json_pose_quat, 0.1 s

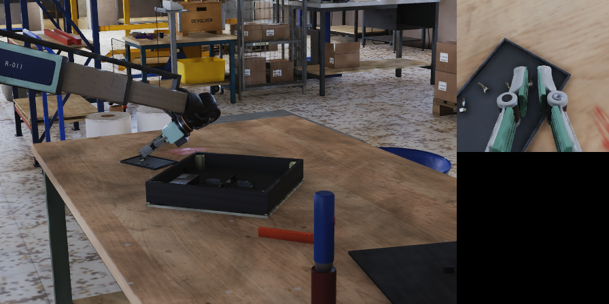R 630 358 27, -72 39 -57, 48 88 0, 10. Base. Camera 18 -1789 583, 37 90 -25, 92 -38 -2
{"arm": {"position": [0.630, 0.358, 0.027], "rotation": [0.448, -0.217, -0.860, -0.114], "gripper": 0.010}, "base": [0.000, 0.000, 0.000]}

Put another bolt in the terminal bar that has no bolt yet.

{"arm": {"position": [0.629, 0.357, 0.026], "rotation": [0.448, -0.217, -0.860, -0.113]}}
